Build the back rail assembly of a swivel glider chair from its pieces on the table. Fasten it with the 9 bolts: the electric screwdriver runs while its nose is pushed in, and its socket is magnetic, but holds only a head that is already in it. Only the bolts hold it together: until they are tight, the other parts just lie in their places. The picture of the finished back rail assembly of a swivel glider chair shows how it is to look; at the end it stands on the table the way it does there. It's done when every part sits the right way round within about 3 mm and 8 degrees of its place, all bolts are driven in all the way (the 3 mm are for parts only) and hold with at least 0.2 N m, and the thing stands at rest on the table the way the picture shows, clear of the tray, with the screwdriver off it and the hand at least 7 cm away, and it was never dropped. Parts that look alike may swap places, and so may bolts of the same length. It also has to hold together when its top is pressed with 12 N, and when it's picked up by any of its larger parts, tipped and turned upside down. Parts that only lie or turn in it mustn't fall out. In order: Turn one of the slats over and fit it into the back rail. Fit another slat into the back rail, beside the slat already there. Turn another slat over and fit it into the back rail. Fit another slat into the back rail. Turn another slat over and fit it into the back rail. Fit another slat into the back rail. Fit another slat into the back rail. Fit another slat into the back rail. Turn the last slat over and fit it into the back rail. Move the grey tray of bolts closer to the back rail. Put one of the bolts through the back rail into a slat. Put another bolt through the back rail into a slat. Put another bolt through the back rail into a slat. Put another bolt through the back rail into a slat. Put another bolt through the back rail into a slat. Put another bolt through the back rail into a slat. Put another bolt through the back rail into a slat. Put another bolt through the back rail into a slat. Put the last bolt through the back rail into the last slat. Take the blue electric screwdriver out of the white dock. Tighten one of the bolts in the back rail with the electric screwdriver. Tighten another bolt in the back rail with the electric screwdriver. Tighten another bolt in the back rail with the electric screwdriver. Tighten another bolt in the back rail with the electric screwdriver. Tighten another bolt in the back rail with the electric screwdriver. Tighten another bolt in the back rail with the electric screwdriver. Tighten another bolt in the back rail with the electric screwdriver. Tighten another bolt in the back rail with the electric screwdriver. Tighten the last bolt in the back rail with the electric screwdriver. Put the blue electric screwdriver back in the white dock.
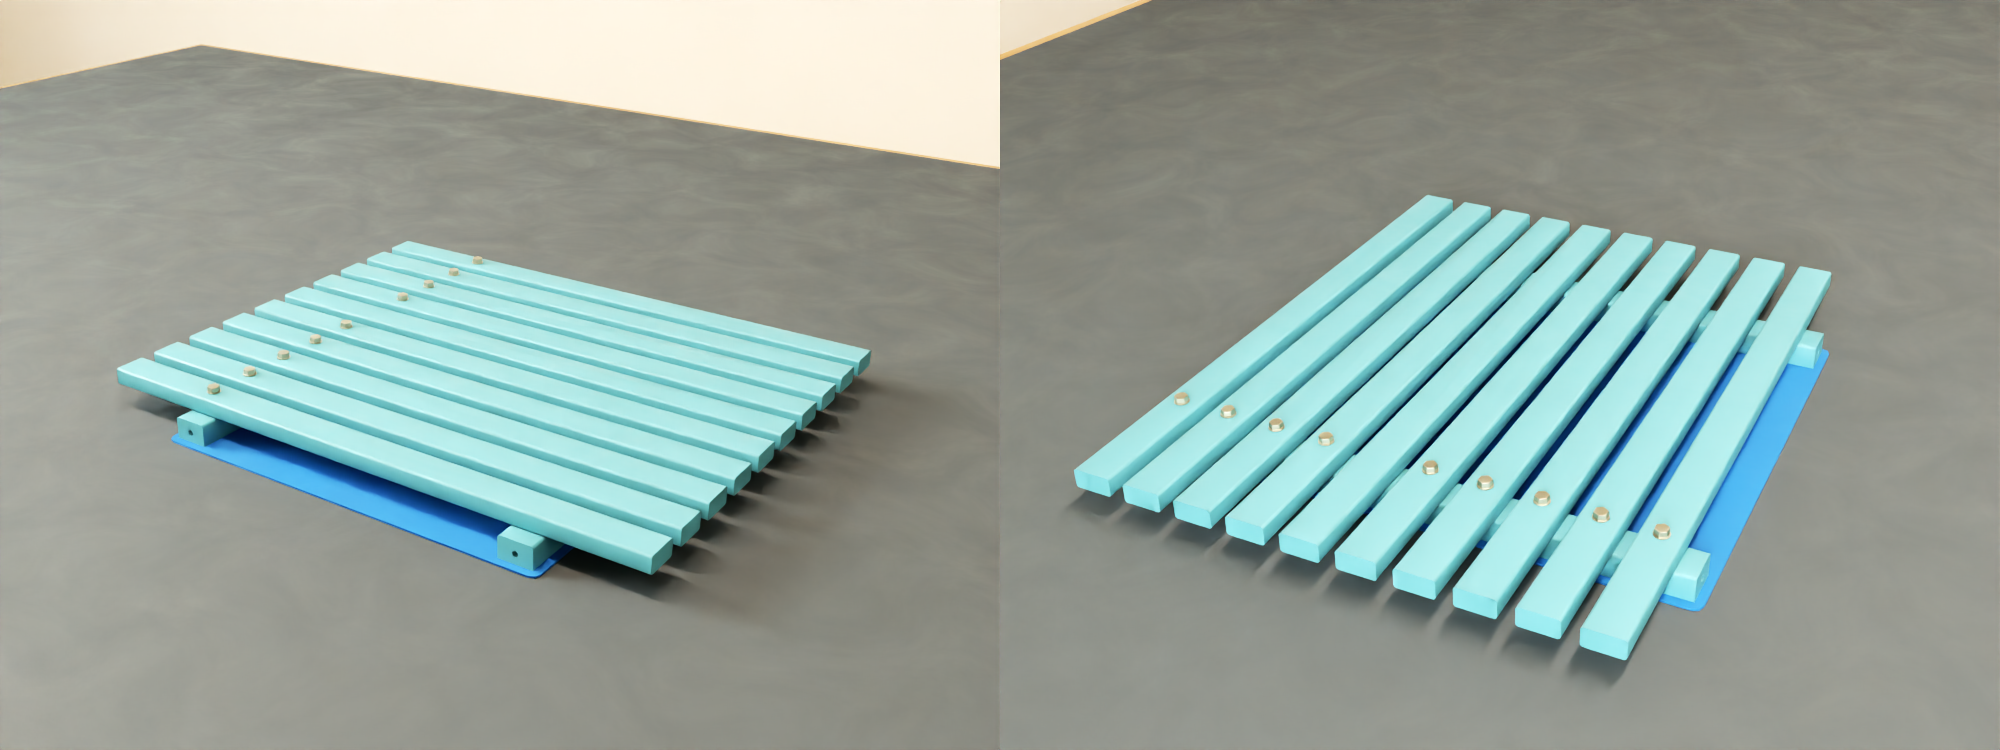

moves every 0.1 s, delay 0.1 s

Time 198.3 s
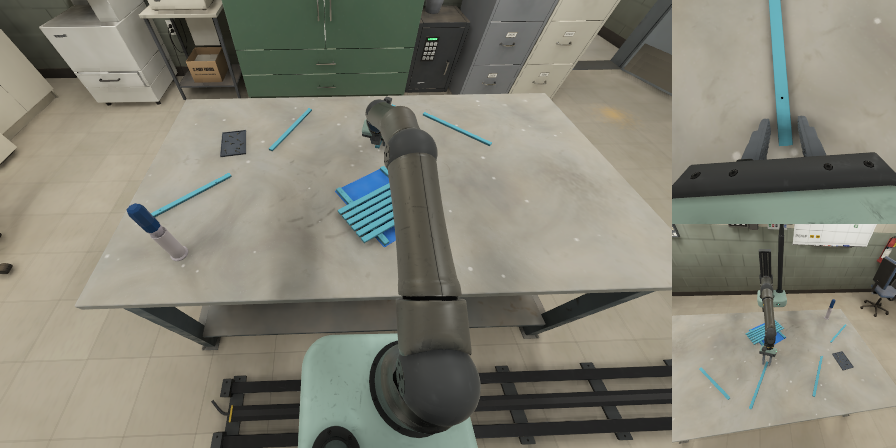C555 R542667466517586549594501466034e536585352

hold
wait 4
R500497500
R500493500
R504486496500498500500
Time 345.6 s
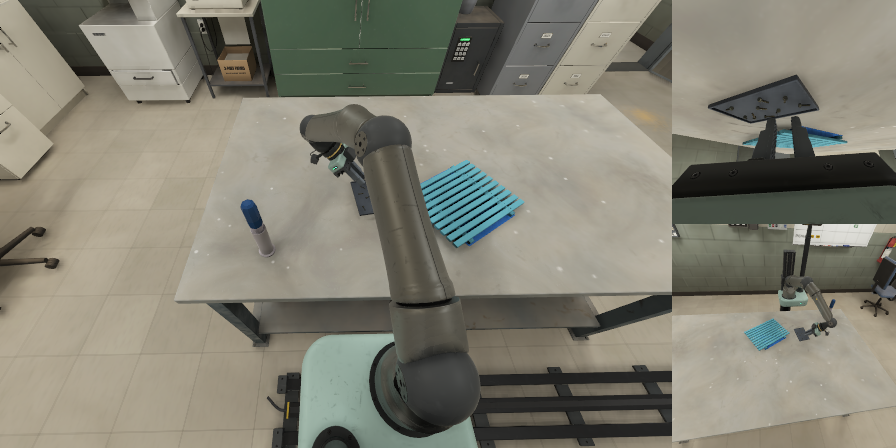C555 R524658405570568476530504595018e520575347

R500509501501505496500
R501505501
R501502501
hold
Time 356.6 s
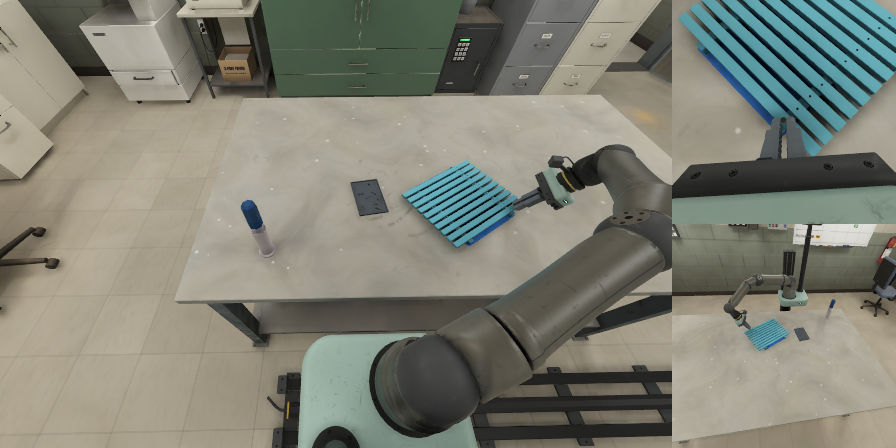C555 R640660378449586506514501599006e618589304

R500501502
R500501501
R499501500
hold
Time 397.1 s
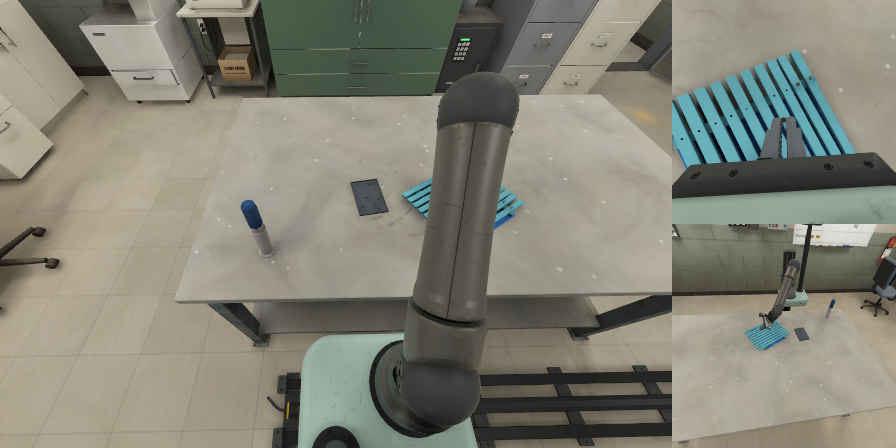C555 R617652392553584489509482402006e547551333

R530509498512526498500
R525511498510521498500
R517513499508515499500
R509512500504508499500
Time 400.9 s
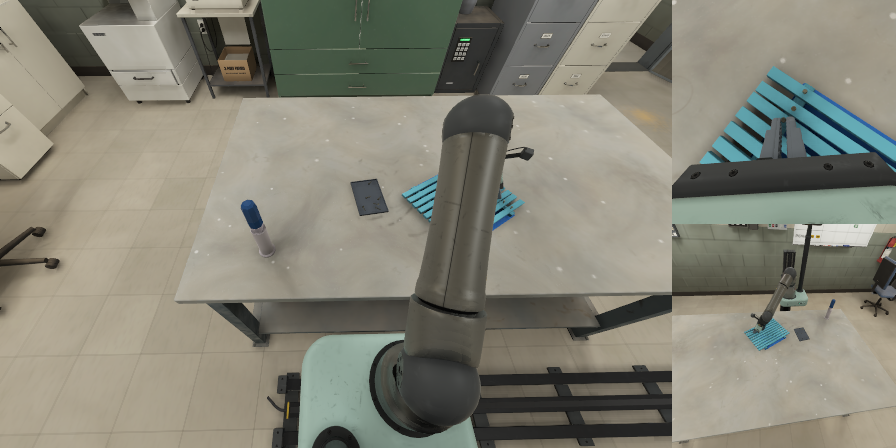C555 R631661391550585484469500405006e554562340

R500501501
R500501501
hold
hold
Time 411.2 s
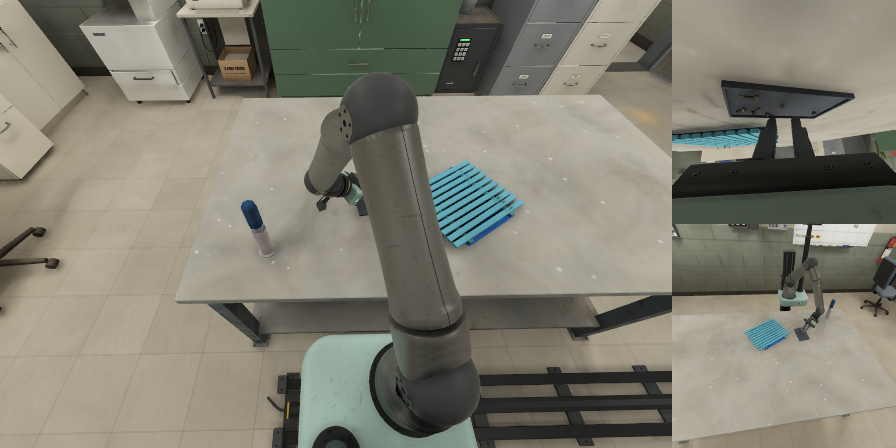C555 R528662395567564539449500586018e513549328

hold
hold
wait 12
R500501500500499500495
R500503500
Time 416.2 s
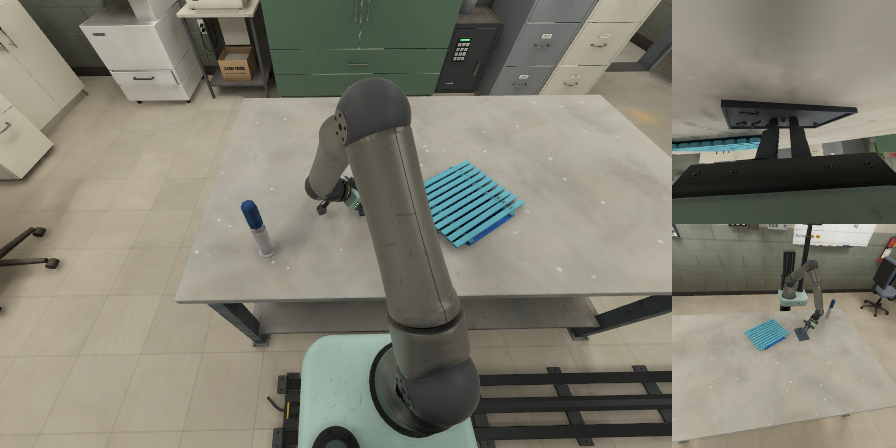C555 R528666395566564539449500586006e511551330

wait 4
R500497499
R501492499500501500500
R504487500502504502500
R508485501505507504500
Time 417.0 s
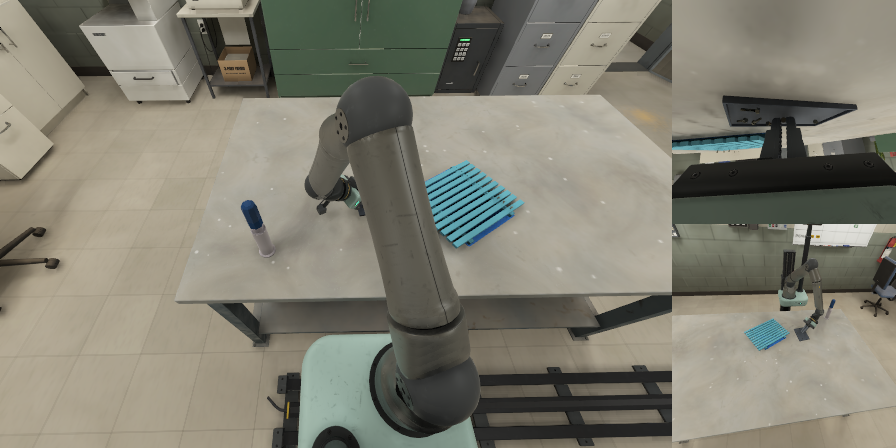C555 R528664395566564539449500586006e512550329

R515485501510512507500
R522487500514518511500
R527489500515521513500
R529490499516522513500
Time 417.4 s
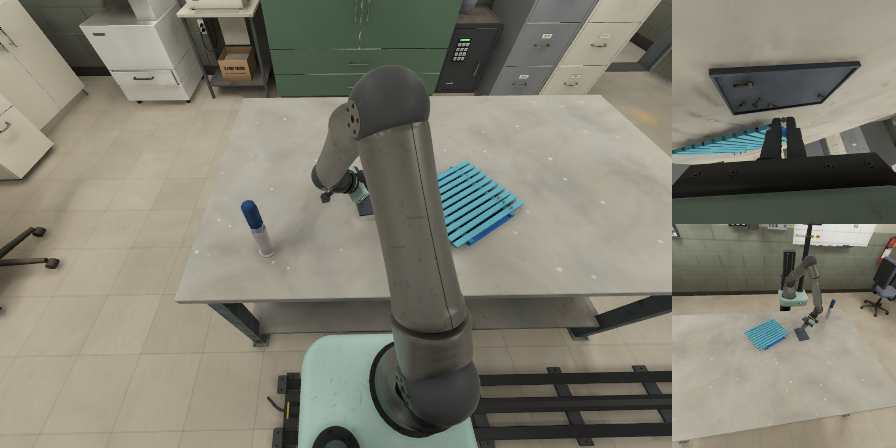C555 R535658395566566536467482593006e516545325

R529491499516523512500
R528492500516523512500
R528494501516523511500
R529493501516524511500
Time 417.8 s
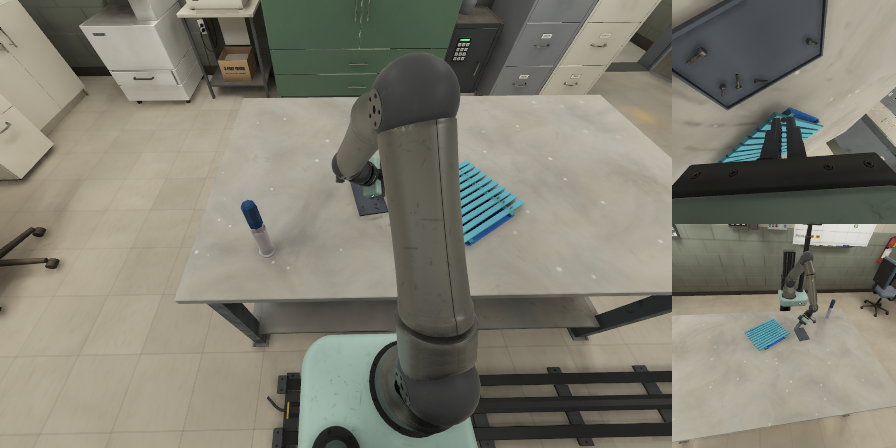C555 R547654394565570530505457590006e522541323

R529493501515524510500
R529494500515524510500
R529495500516524510500
R529495499516524509500
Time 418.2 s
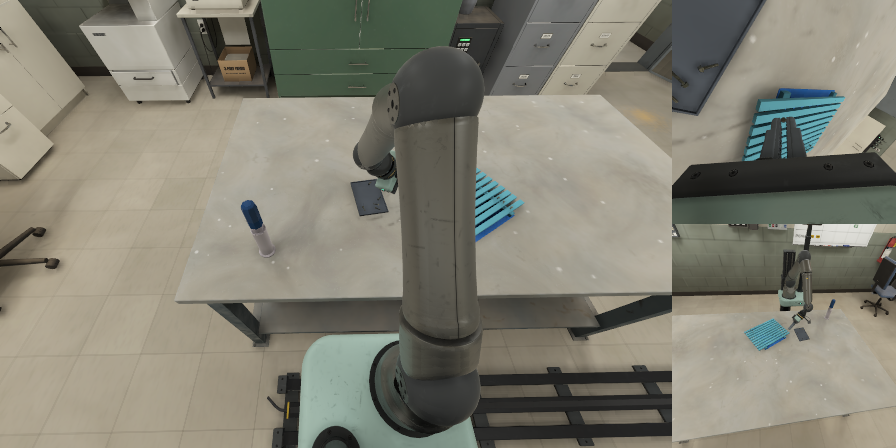C555 R559652395563574524543441568006e527540321

R528496500515524508500
R528497500515525508500
R529498500515525508500
R529499500515525507500
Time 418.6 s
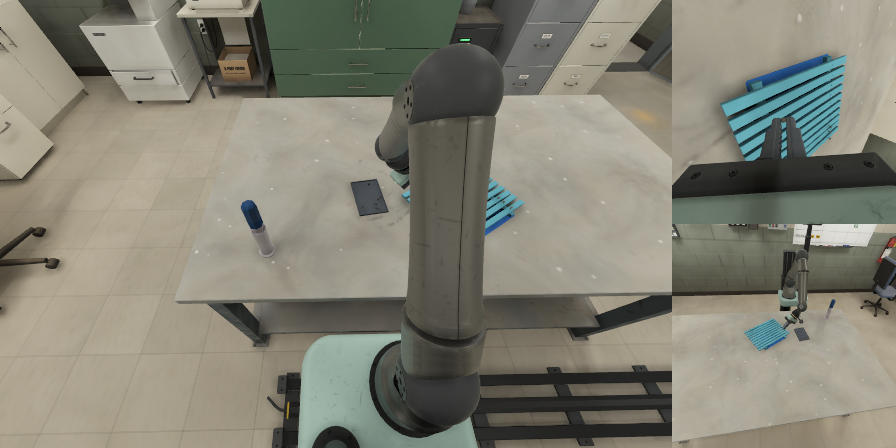C555 R571650395561577518570436532006e531539321

R529499500515526507500
R529499500515526506500
R530500500515526506500
R530501500514526506500
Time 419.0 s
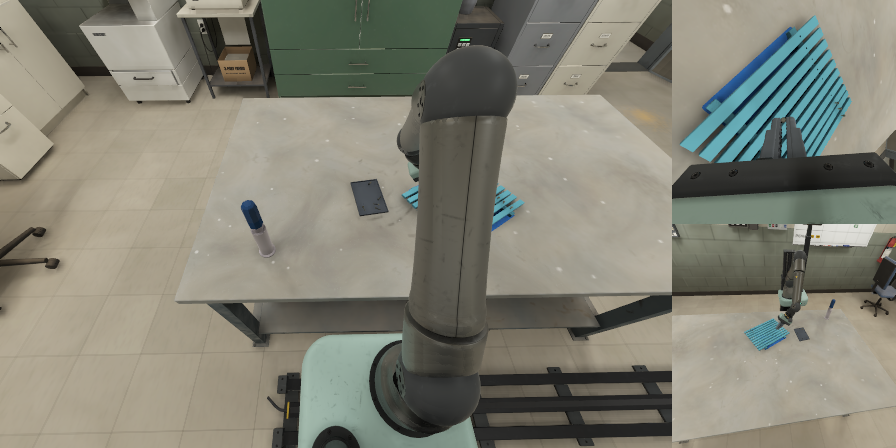C555 R584650395559580512580442487006e536540323

R530501500514526505500
R529501500514526504500e513506506
R529501500514526503500
R530502500514527503500
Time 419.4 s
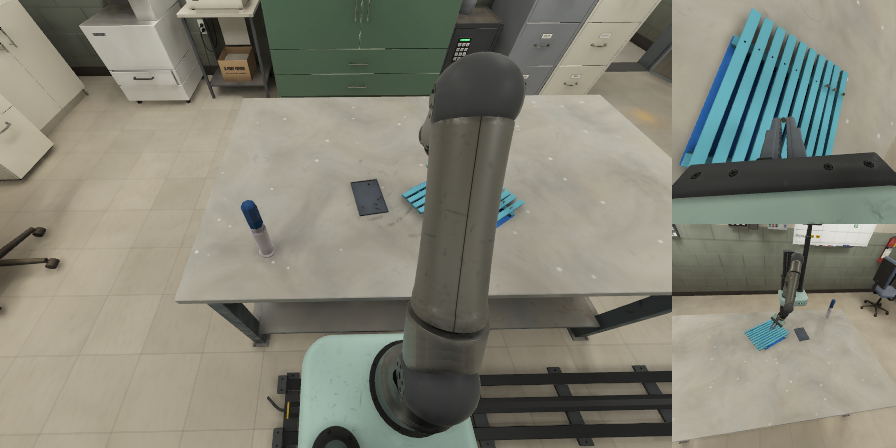C555 R597650395557582506570456444006e541543326

R529503500514527503500
R529504500514527502500
R528505501514527502500
R528506501514527501500
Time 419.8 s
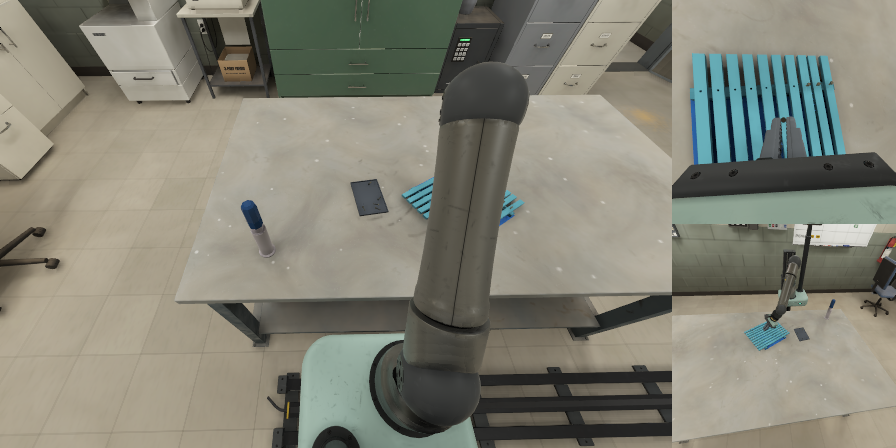C555 R610651396555584501541474413006e546548330

R529507500513526500500
R527508501513526500500
R523510500511522500500
R517512500507516500500
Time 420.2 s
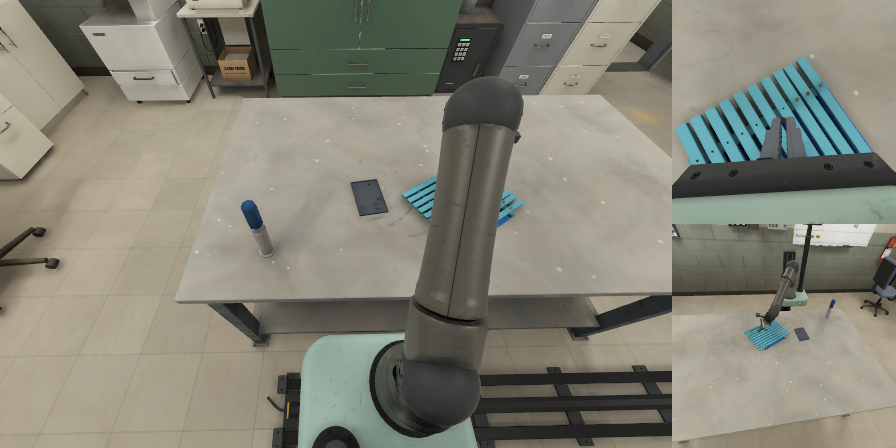C555 R623654396553585496502494400006e550554335

R509512500504509500500
R503510500
R500505499
hold
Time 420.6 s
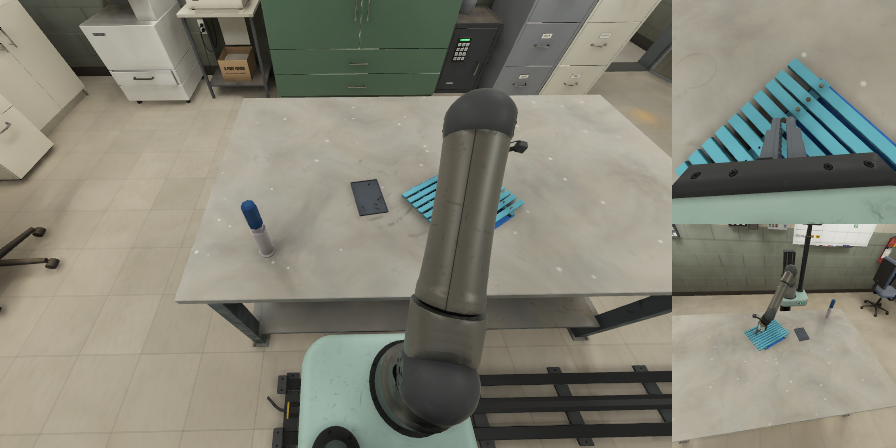C555 R628659396552585493486501401006e553559338

hold
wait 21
R500501500
R500503501499500500500
R499504501
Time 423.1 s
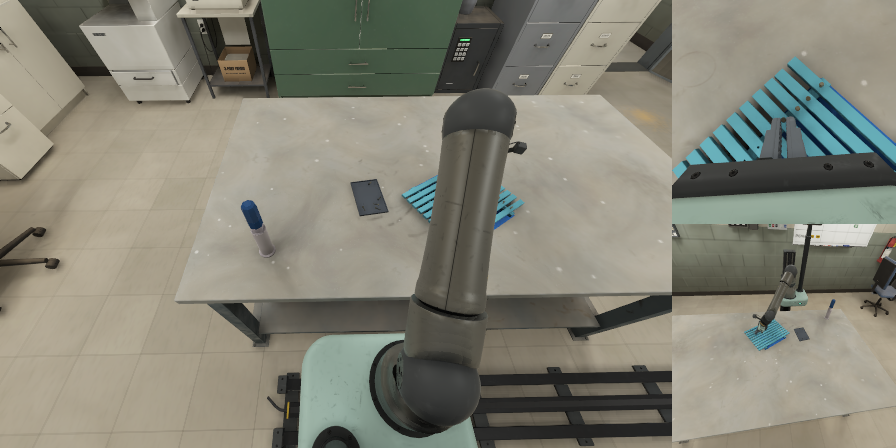C555 R628660396552585494486501401006e553559338

R500503500
R500502499
R500501498
hold
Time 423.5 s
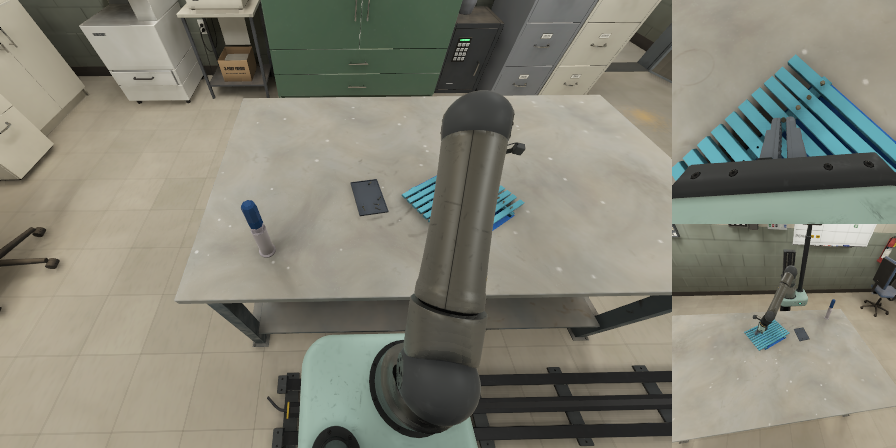C555 R627661396553585493487500401006e553560339

R501501501
R501501500
R501500498
hold
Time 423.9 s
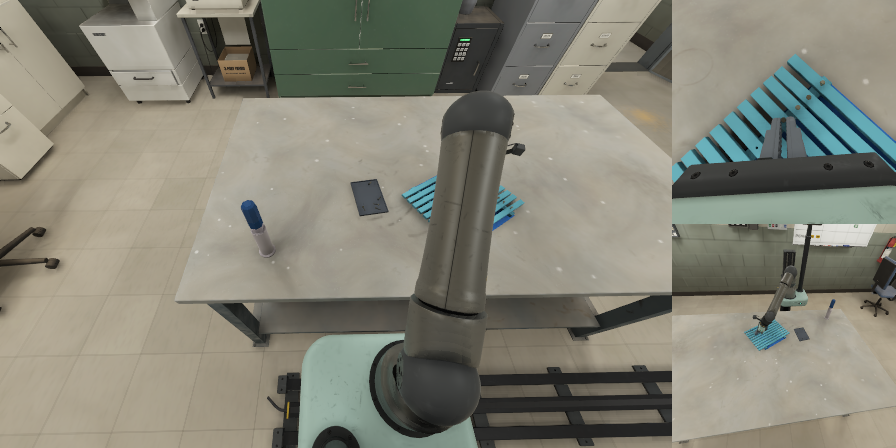C555 R628661396552585493486500401006e553560339

R500501500
R500502501
R499502501
hold
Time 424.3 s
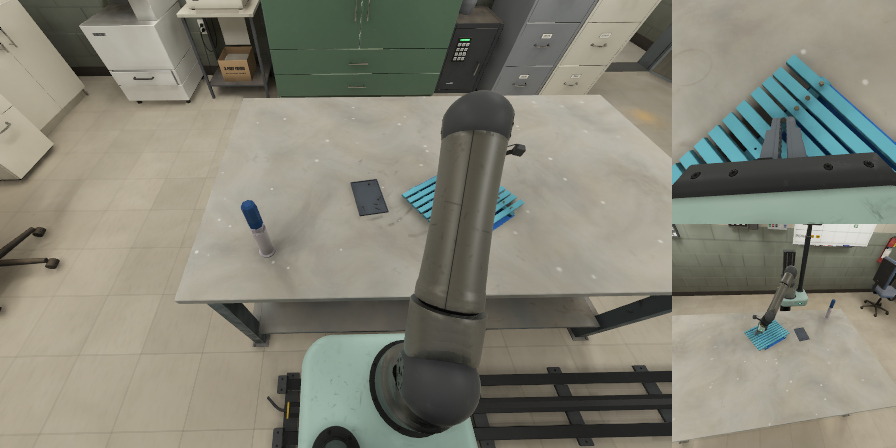C555 R628662396552585493486500401006e553560339

hold
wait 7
R500500501
hold
hold
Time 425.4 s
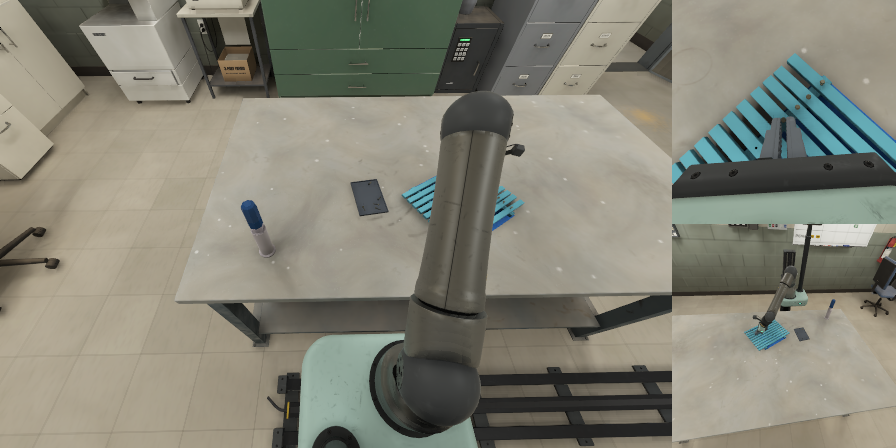C555 R627662396552585493486500401006e553561339

hold
hold
hold
hold
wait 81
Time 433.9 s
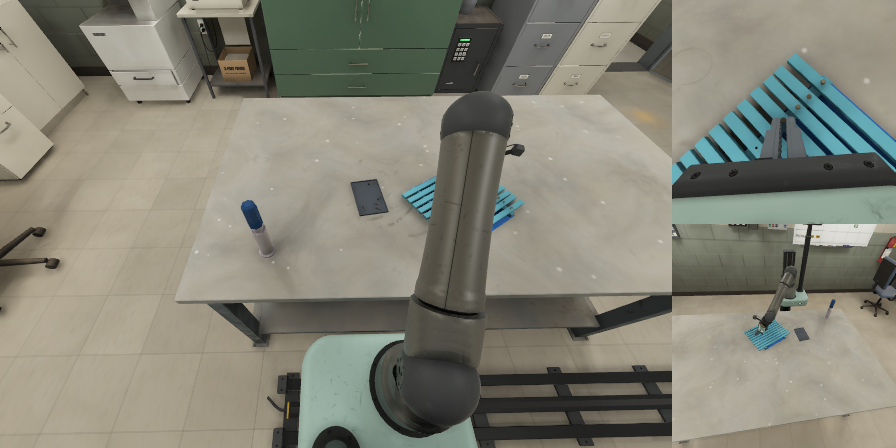C555 R627662396552585493486500401006e553561339

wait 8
R500500500500500500516
hold
hold
hold
R500498500
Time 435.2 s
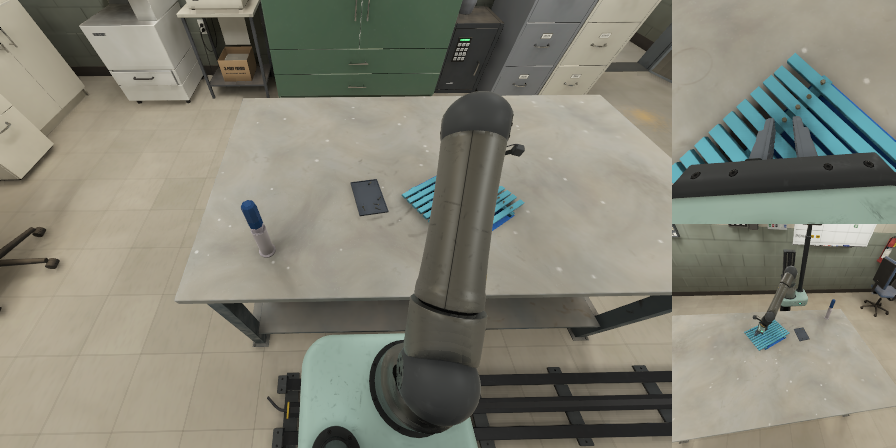C555 R627662396552585493486500401022e553561339

R499494500
R496490500499499500496
R491486501498494501500
R485484502495488501500e498484489
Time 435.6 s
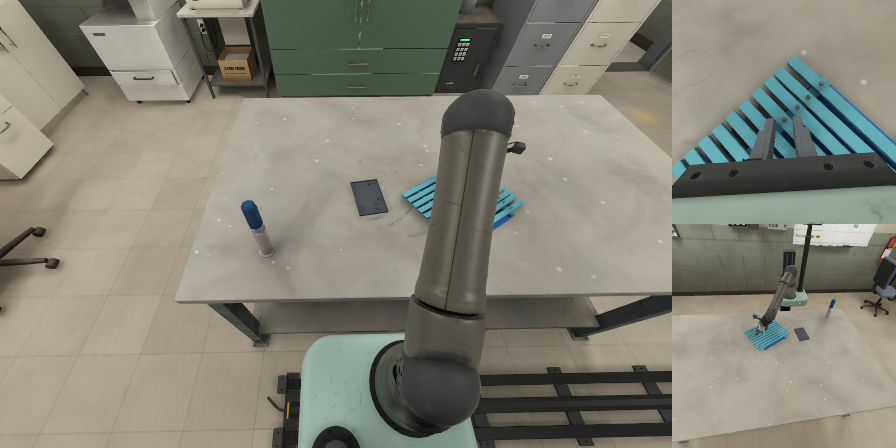C555 R627659396552585493487499401020e552559338

R480485503492480501500
R477489505490474502500
R475492505489472502500
R474494505488471501500
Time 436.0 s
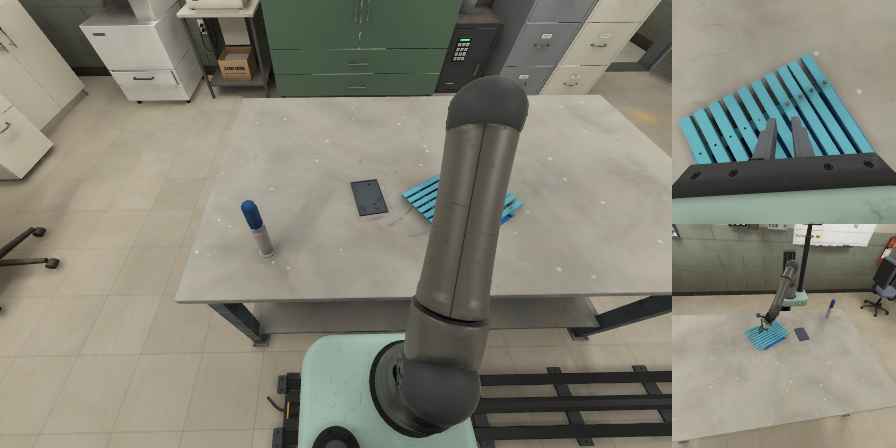C555 R618653397552585498516489402018e550552333

R473494505488470500500
R474494504489470499500
R474496504489471498500
R473498505489471497500
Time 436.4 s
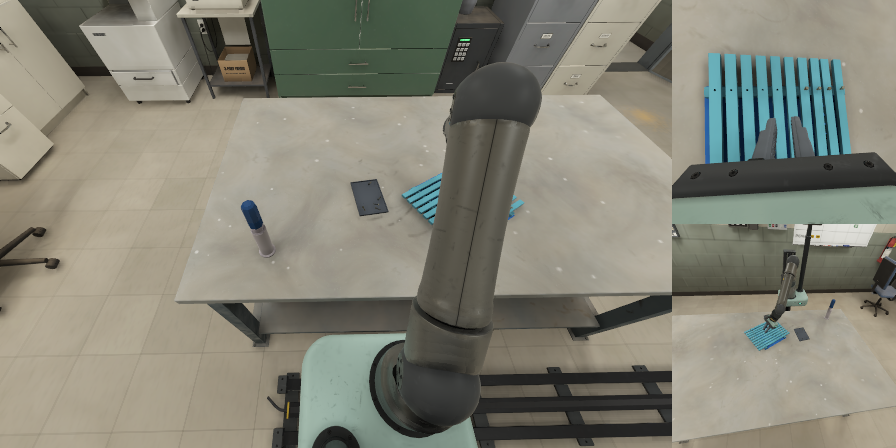C555 R607651399551586507556473422018e548546328

R473498505489470497500
R473498504489471496500
R474498504489471495500
R474499504489471495500
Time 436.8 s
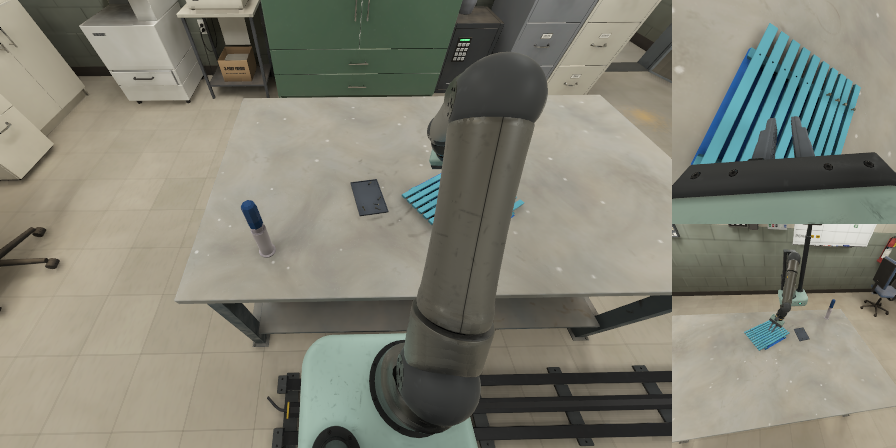C555 R595650401550585515582459460018e545542324

R475499504490471494500
R474500504490471493500
R474500504489471492500e496496495
R474500504489471491500
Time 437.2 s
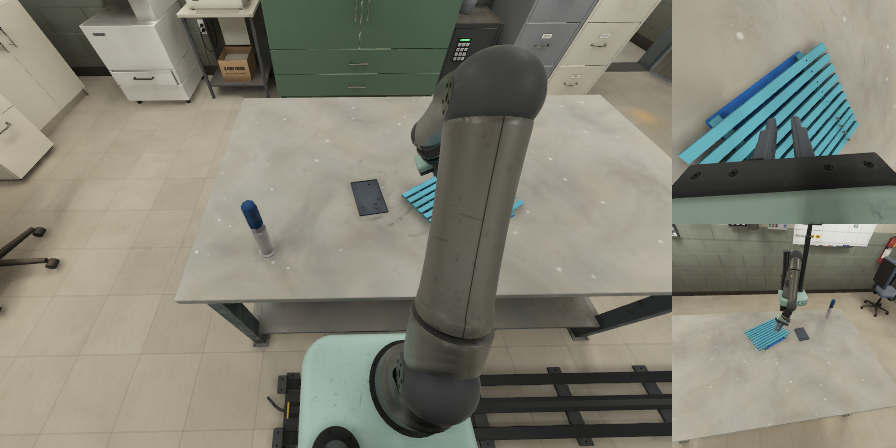C555 R584649402549584524585448506018e542539322

R475500504490472491500
R474501504490472490500
R475502504490472489500
R475503505491472489500
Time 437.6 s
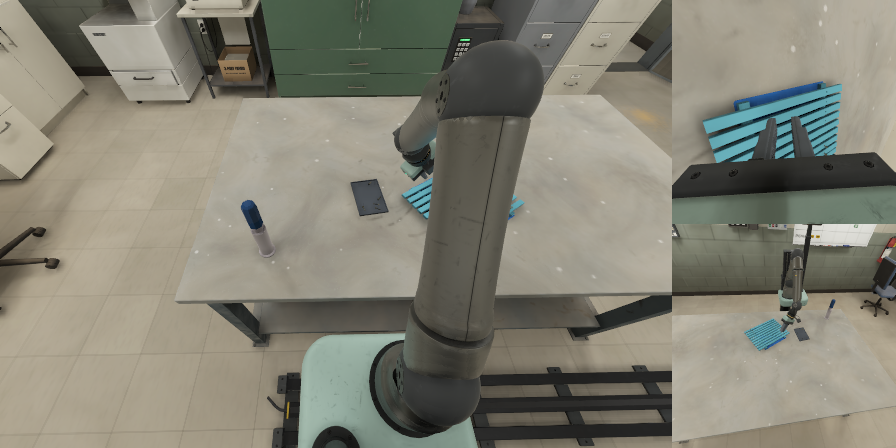C555 R573649404549581532565441549018e539538320

R475503505491473488500
R474503505491473487500
R474504505491473487500
R475504504491473486500
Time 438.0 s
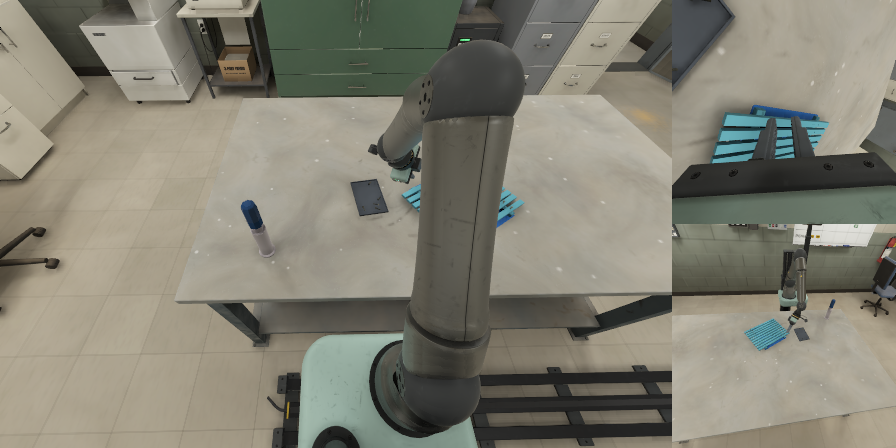C555 R562650406548577542526442577018e534538320

R474505504491474485500
R473506504491474484500
R474506504491474484500
R475506504492475483500
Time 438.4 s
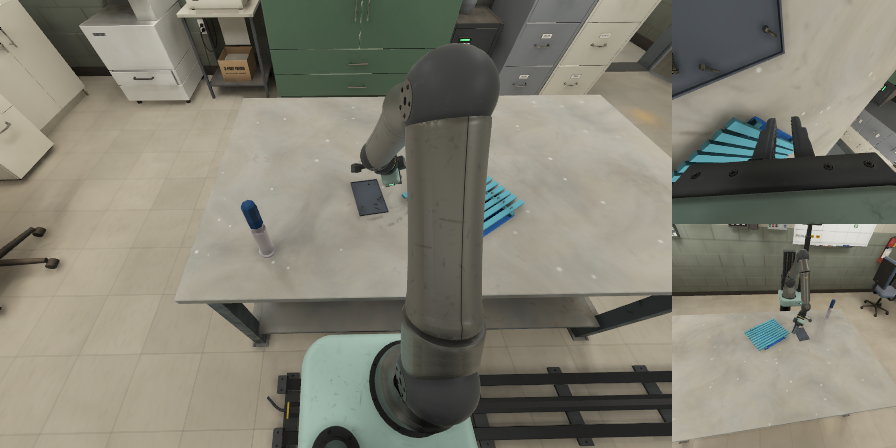C555 R551652408546573550480454586018e529539321

R475508504492475482500e489507506
R474509504492476482500
R475508504492476481500
R477510504493478482500
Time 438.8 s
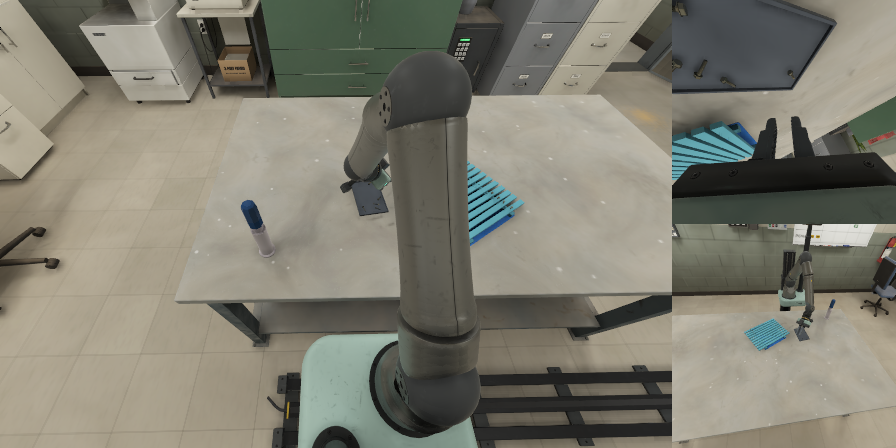C555 R540655410545568558439476575018e523542324

R482513503494482485500
R488512502496488490500
R493510501498494495500
R498507500500498498500
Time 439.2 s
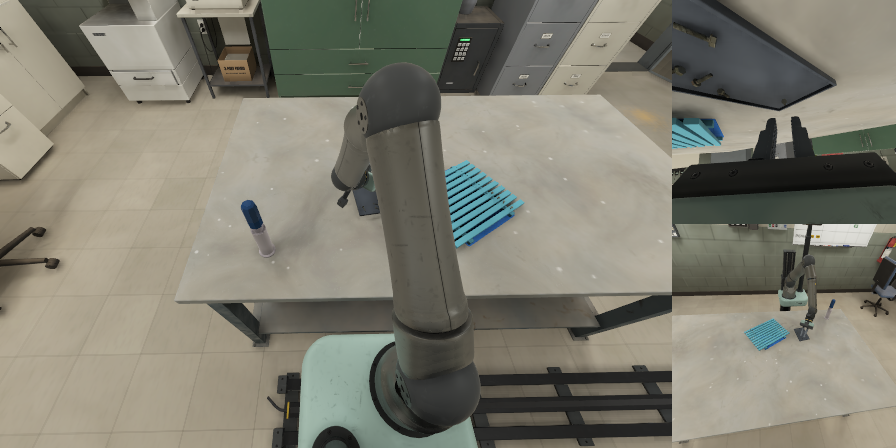C555 R532660412543564564417499556018e518546327

hold
R500501500
hold
hold
hold
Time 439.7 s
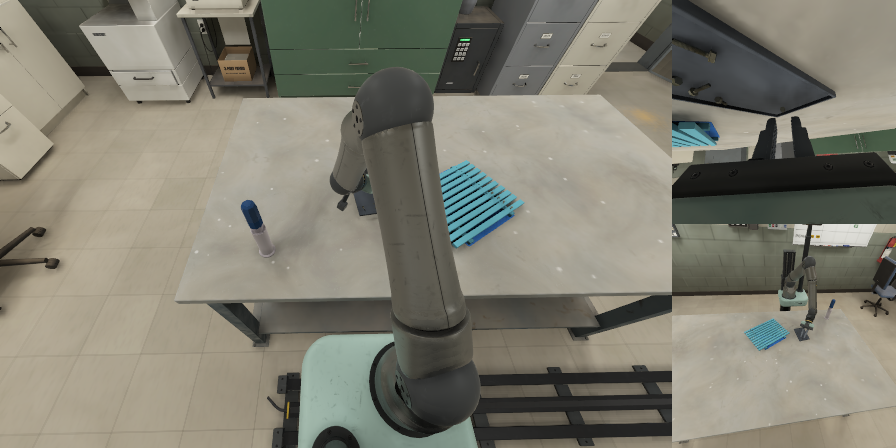C555 R531662412543563565416500555018e517548328

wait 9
R500500500500500500495
R500501500
R500503500500501500500
R500505500500502500500
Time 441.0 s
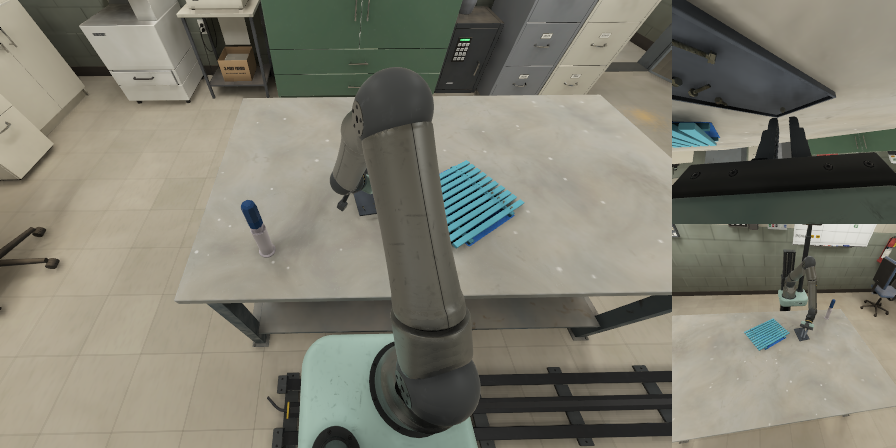C555 R531662412543563565417500555013e517548328

R500505500
R500504500
R500504500
R500503500
